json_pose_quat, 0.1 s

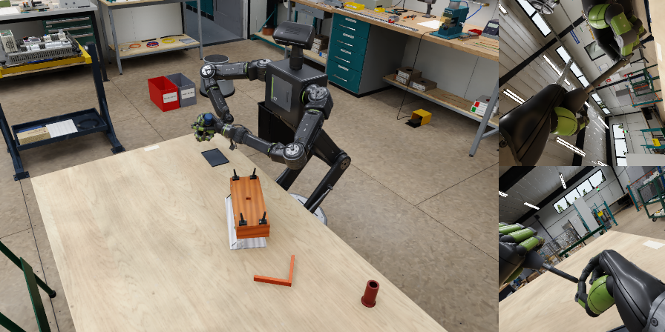R 483 -110 128, 56 80 -23, 83 -53 19, 0, tips 17 39 106, 19 52 108, 7 44 69, -10 41 62, -22 40 56. L 540 -70 242, 96 -29 0, 27 90 -34, 0, tips 16 -43 124, 17 -52 123, 6 -42 77, -10 -38 74, -23 -36 71. Base. Camera 1194 1400 1103, -45 -69 -56, -84 54 2
{"right": {"position": [0.483, -0.110, 0.128], "rotation": [0.231, -0.658, -0.429, -0.575], "gripper": 0.000, "thumb": [0.017, 0.039, 0.106], "index": [0.019, 0.052, 0.108], "middle": [0.007, 0.044, 0.069], "ring": [-0.010, 0.041, 0.062], "little": [-0.022, 0.040, 0.056]}, "left": {"position": [0.540, -0.070, 0.242], "rotation": [0.670, -0.019, 0.708, -0.222], "gripper": 0.000, "thumb": [0.016, -0.043, 0.124], "index": [0.017, -0.052, 0.123], "middle": [0.006, -0.042, 0.077], "ring": [-0.010, -0.038, 0.074], "little": [-0.023, -0.036, 0.071]}, "base": [0.000, 0.000, 0.000]}

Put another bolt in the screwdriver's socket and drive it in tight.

{"right": {"position": [0.483, -0.106, 0.134], "rotation": [0.228, -0.667, -0.427, -0.567], "thumb": [0.018, 0.042, 0.105], "index": [0.020, 0.047, 0.104], "ring": [-0.010, 0.041, 0.061], "little": [-0.021, 0.040, 0.056]}, "left": {"position": [0.540, -0.070, 0.241], "rotation": [0.669, -0.020, 0.709, -0.221], "thumb": [0.018, -0.058, 0.118], "index": [0.019, -0.041, 0.118], "middle": [0.006, -0.042, 0.073], "ring": [-0.010, -0.041, 0.066], "little": [-0.021, -0.039, 0.060]}}
